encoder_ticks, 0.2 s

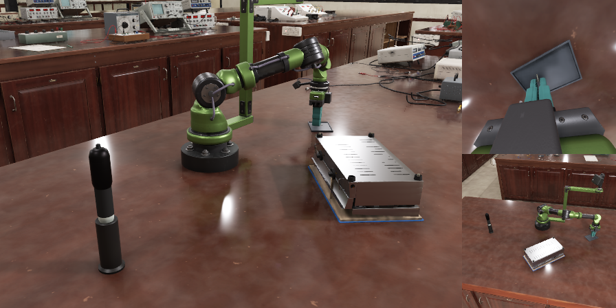R joints -49 71 66 73 -89 88 71, 75 525 15, 0 0 -100, 30 -96 0, 7. Camera 789 -906 479, -58 74 -35, 79 62 0
1491,2853,2795,2881,1031,3048,2859,7

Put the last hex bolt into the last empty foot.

1491,2853,2795,2881,1032,3049,2859,0
